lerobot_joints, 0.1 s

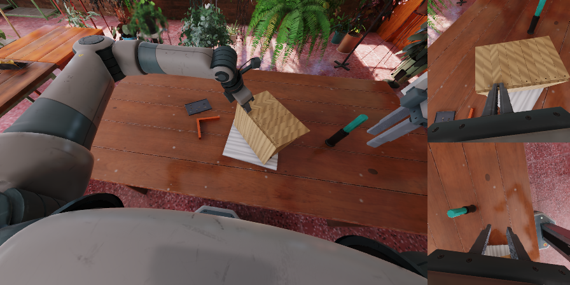R joints 112 79 -101 120 -82 97 -27, 453 -459 258, 0 0 -100, -93 36 0, 44. L joints 87 23 -90 113 68 -65 40, 590 -66 191, 30 -41 -86, -81 -58 0, 6. Torso joints 684. Base. Camera 123 8 635, 52 8 -85, 15 -99 0
{"right_j1.pos": 111.7, "right_j2.pos": 79.1, "right_j3.pos": -101.2, "right_j4.pos": 120.4, "right_j5.pos": -81.6, "right_j6.pos": 96.6, "right_j7.pos": -27.3, "right_grip.pos": 34, "left_j1.pos": 87.2, "left_j2.pos": 23.2, "left_j3.pos": -90.4, "left_j4.pos": 113.2, "left_j5.pos": 67.6, "left_j6.pos": -65.3, "left_j7.pos": 40.0, "left_grip.pos": 5, "t1.pos": 684.5, "forward.pos": 0.0, "left.pos": 0.0, "turn_left.pos": 0.0}

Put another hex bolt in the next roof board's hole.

{"right_j1.pos": 111.7, "right_j2.pos": 79.1, "right_j3.pos": -101.2, "right_j4.pos": 120.4, "right_j5.pos": -81.6, "right_j6.pos": 96.6, "right_j7.pos": -27.3, "right_grip.pos": 34, "left_j1.pos": 86.9, "left_j2.pos": 23.4, "left_j3.pos": -90.5, "left_j4.pos": 113.2, "left_j5.pos": 67.3, "left_j6.pos": -65.2, "left_j7.pos": 40.0, "left_grip.pos": 0, "t1.pos": 684.5, "forward.pos": -0.1, "left.pos": 0.1, "turn_left.pos": 0.0}
